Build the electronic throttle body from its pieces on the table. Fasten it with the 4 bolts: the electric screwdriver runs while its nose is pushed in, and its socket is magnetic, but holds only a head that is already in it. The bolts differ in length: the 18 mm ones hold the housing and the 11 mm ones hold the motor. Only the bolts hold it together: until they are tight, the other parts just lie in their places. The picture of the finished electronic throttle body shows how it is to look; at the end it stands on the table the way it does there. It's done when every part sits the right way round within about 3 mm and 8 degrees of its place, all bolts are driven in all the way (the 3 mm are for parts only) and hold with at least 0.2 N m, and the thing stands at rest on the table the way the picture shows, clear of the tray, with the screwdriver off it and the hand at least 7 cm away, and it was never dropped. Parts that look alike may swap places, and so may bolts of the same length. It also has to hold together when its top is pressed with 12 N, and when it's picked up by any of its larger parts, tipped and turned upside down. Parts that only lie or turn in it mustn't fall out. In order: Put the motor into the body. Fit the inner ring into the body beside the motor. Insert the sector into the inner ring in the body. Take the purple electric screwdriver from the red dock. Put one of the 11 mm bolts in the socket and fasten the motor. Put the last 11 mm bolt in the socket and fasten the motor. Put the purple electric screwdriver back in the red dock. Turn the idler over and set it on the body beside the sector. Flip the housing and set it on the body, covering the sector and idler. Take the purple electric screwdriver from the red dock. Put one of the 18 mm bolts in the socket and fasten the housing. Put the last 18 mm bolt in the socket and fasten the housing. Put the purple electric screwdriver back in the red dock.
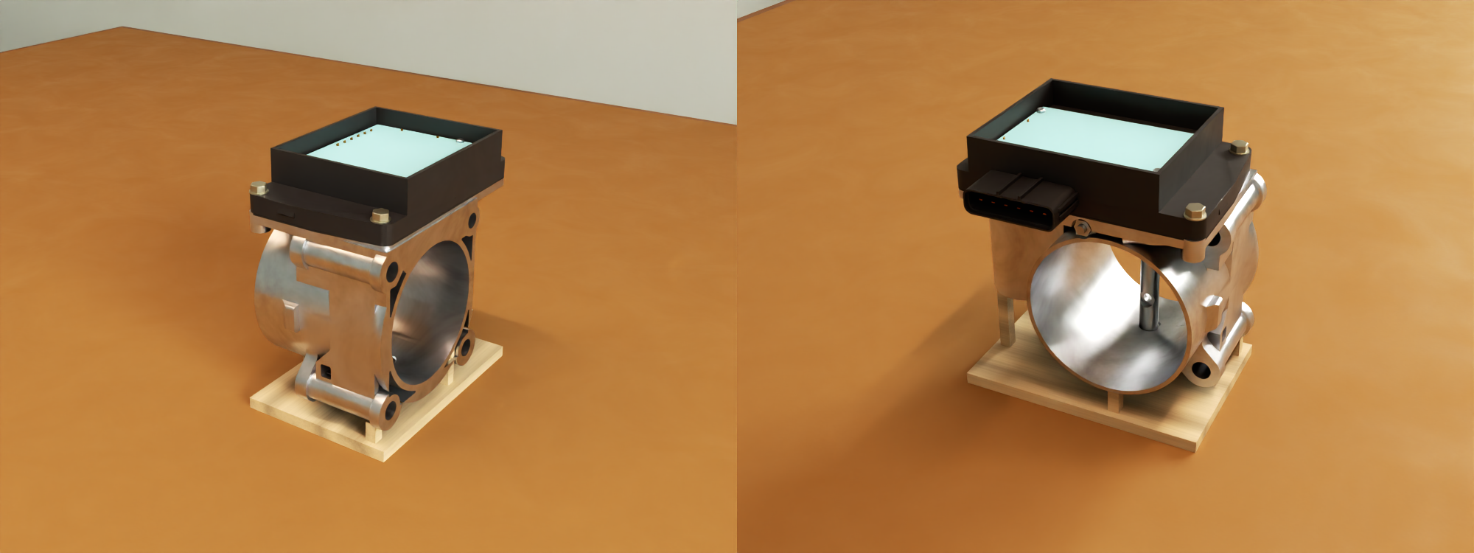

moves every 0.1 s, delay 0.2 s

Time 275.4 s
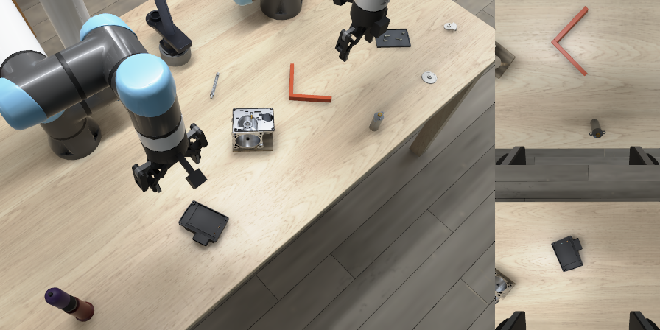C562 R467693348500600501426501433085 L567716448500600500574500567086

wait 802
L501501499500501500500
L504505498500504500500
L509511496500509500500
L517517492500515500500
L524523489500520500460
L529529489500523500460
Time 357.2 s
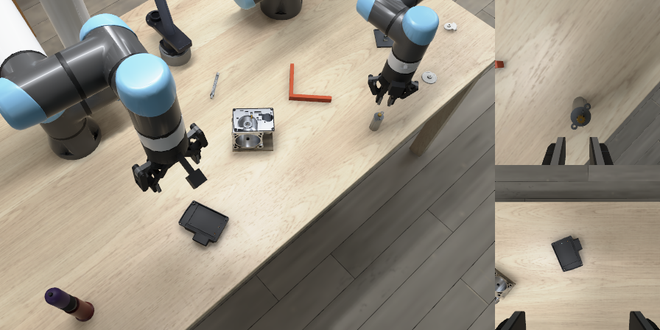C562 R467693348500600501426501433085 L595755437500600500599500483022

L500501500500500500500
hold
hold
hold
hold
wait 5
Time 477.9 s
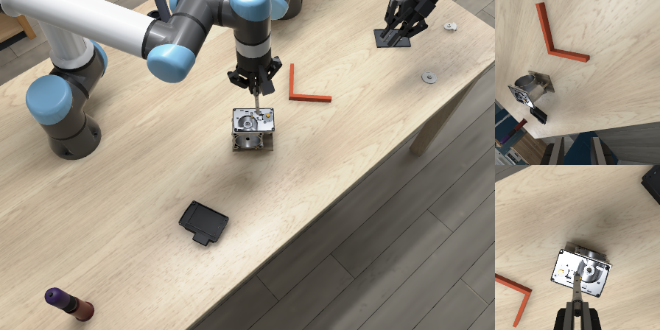C562 R504720419504600503405505471005 L596731473448572454584554490024

R495518504499519502500 L537513534516483497500
R496513503499511501500 L537514533514483497500
R497508502 L537514533514483496497
R499503501500501500500 L535514532513483496500
R500501500 L535515532513482496500
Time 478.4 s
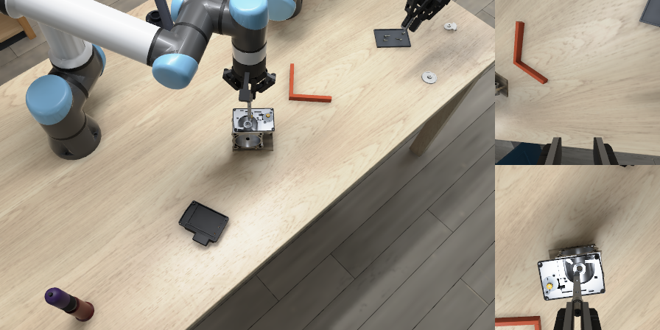C562 R501730422500600501401500512005 L616738491463585462582549531029

L535516531512481495500
L535515530512481494500
L534516531511480494500
L533517532510480494500
L533518532509480493500
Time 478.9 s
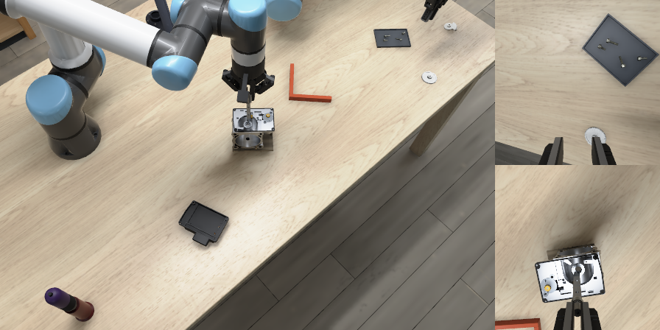C562 R500731422500600501401500513005 L635746509480594473568533566026

L534519531509479492500
L535522529508479492500
L535525527507479492500
L532525525507479491500
L528524522506481491500
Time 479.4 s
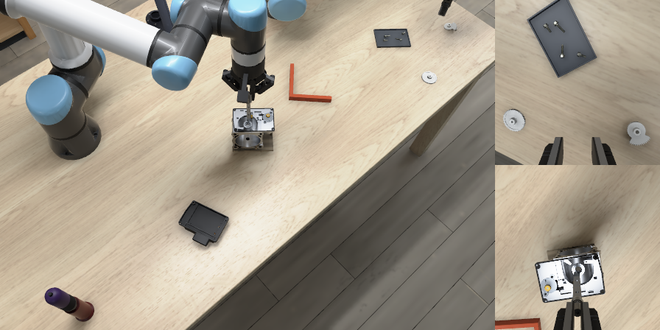C562 R500731422500600501401500513005 L651754525497599484542515589026

L522523517504485492500
L516520512502489494500
L510514507502494497500
L505509503501498498500
L502504500
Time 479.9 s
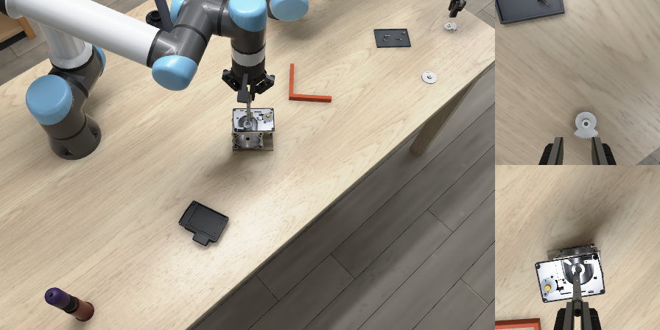C562 R500731422500600501401500513005 L665768537513599495512503599026

hold
hold
hold
L500500500
hold
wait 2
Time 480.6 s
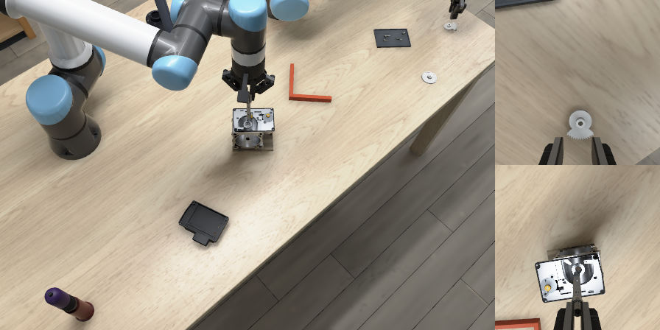C562 R500731422500600501401500513005 L667771539516599497508502600026

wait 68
R500501500
R499504500
R499505500
R499505500
R499505499
R499505499
R500505500
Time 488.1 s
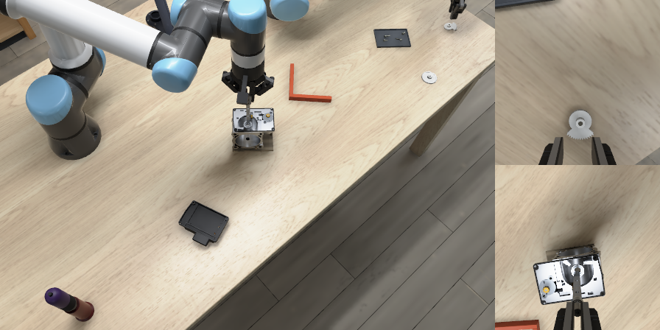C562 R500733422500600501401500513005 L667771539516599497508502600026

R500505500
R499505500
R499504499
R500504499
R500505500
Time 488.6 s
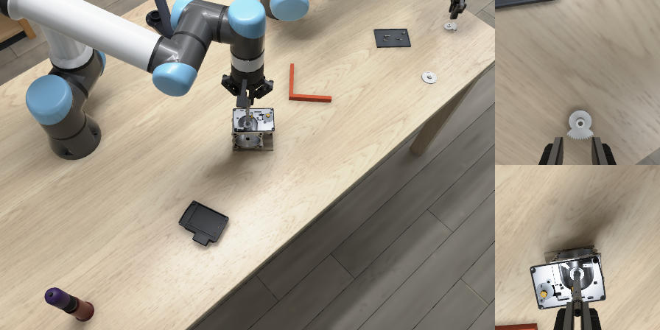C562 R500736422500600501401500513005 L667771539516599497508502600026

R500505500
R500500500
hold
hold
hold
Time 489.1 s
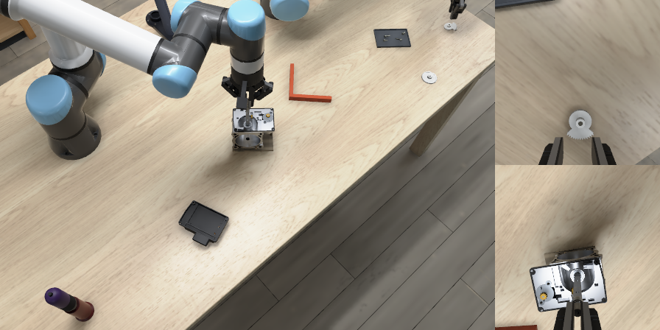C562 R500737421500600501401500513005 L667771539516599497508502600026

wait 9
R499499500
R499497500
hold
hold
hold
hold
